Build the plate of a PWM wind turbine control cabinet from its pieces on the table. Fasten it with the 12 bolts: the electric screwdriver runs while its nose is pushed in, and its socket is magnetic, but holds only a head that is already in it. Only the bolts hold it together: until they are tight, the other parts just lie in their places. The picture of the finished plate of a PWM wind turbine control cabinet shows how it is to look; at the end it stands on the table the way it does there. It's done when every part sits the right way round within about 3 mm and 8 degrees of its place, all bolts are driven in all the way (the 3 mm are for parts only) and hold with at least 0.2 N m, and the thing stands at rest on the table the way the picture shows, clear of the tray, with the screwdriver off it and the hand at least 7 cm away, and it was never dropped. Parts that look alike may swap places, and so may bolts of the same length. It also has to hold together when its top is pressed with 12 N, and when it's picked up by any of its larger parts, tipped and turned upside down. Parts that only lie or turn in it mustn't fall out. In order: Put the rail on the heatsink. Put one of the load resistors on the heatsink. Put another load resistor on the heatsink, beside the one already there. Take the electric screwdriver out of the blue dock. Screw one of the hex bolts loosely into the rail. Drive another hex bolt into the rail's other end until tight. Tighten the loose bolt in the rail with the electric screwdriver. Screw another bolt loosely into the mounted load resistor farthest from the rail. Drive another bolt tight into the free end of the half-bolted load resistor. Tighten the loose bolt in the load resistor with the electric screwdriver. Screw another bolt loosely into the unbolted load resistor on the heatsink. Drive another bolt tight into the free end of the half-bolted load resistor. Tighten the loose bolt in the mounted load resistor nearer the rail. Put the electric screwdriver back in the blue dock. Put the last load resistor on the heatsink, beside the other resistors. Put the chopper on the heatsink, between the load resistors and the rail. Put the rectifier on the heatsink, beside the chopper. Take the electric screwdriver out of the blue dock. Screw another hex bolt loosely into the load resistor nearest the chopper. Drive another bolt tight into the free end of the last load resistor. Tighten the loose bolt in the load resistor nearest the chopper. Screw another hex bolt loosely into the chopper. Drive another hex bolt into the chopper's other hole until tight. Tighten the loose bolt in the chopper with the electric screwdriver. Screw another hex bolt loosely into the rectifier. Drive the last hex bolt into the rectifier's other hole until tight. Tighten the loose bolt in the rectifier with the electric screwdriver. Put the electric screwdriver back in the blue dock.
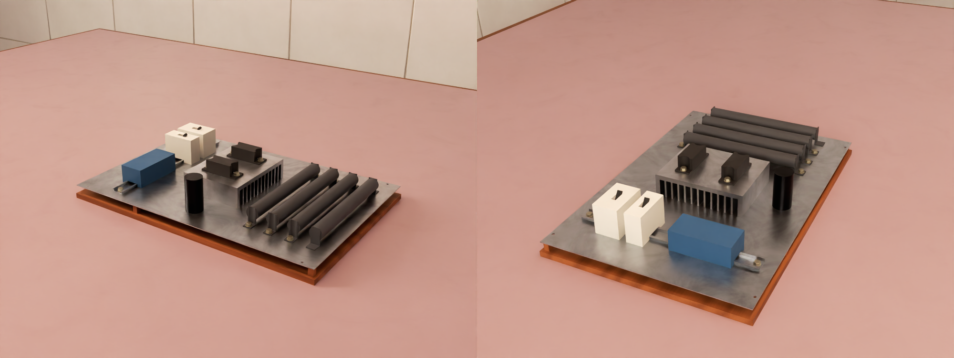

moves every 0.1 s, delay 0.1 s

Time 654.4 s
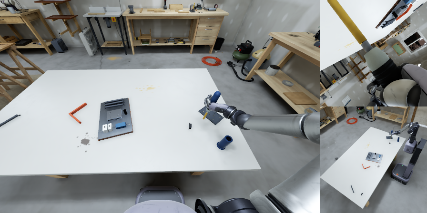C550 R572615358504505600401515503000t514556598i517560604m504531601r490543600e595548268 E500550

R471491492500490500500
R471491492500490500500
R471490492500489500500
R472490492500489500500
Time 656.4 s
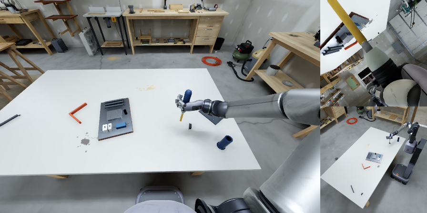C550 R527603347451506587414515451000t514556598i517560604m504531601r490543600e581537275 E500550

Ri500492499
R498498499
hold
Ri500492498
hold
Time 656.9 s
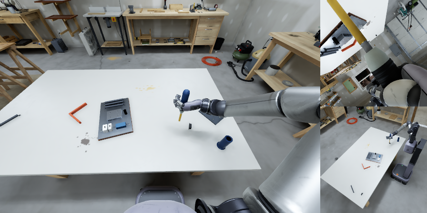C550 R525602347449506586415515449000t514556598i518560604m504531601r490543600e580536276 E500550

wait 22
Rr500499500
B501499500
B507493500
Rr500501500 B518483500
B527473499
B531470499
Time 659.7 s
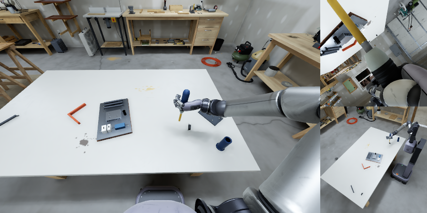C550 R525601347449505586416516449000t514556598i518560604m504531601r490543600e582537277 E500550

Rr500498499 B527473499
B517483500
hold
Rr501500500
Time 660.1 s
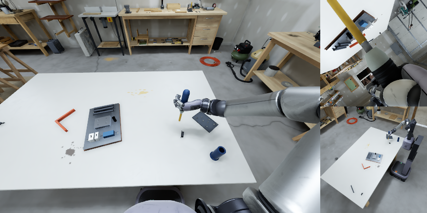C550 R524603346449506586415515449000t514556598i518560604m504531601r490543600e579536274 E500550

Rr500501501
Rm500498498
Rr500499500
Rr500500499
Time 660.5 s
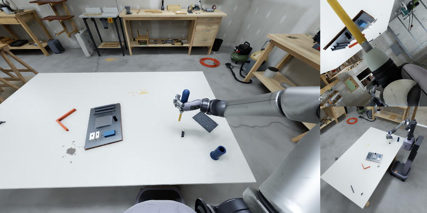C550 R525602347449506586416515449000t514556598i518560604m504531601r490543600e581536276 E500550

Rm500499500r500501500
Rr500501500
Rr500499500
hold
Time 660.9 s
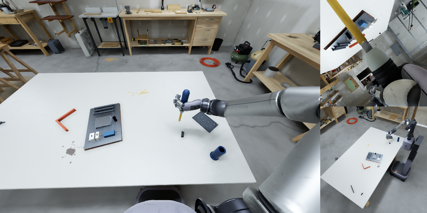C550 R525602347449506586415515449000t514556598i518560604m504531601r490544600e580536276 E500550

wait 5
R500499499
R502501501499501499500t502510494
R508504503498502497500
R516509507496505495500
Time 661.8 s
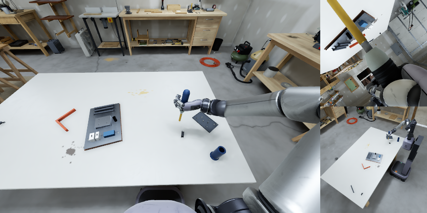C550 R525602347449506586415515449000t514556598i518560604m504531601r490543600e580536276 E500550

R527515512494507493500
R536520516492510491500
R543525519490512489500
R546527520489513488500
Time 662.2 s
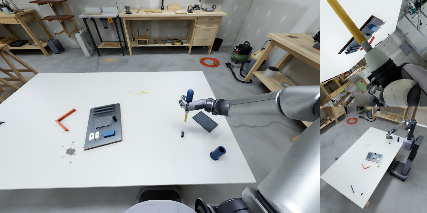C550 R535608351457515589413519455000t514556598i518560604m504531601r490543600e580536277 E500550

R547527521489513488500
R548527522489513488500
R548528522489513487500
R548528522489513487500
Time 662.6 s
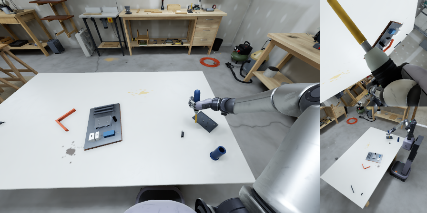C550 R550617358473530591410525465000t514556598i518560604m504531601r490543600e577538280 E500550

R546527522489513488500e492515517
R542524520490513489500
R535520517492511491500
R526514512494508492500
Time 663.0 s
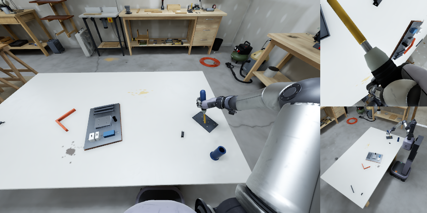C550 R566627365490543590409533474000t514556598i518560604m504531601r490543600e574542286 E500550

R516508506496505495500
R508503502
hold
R501499499
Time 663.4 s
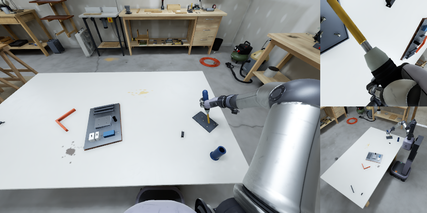C550 R571630368497547588410537477000t514556598i518560604m504531601r490543600e573545289 E500550

hold
Rm500498498
hold
hold
Rm500499500
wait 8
R499498499
R499498500501500501500
R500498503503500502500
R501498507506500504500
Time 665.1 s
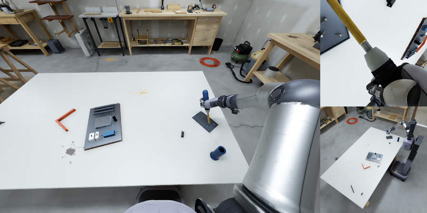C550 R572630368497547588410537478000t514556598i518560604m504531601r490543600e573545289 E500550

R503498512510500507500
R505498517513500510500
R506498521516500512500
R507498523518500513500
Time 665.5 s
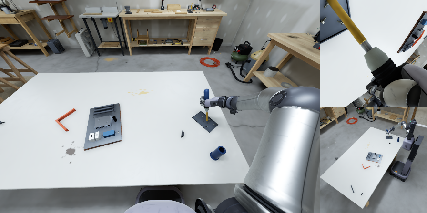C550 R573630373494537593407532481000t514556598i518560604m504531601r490543600e577550289 E500550

R508498524519501513500
R507498522518501513500
R506498518516501511500
R505498513512500508500
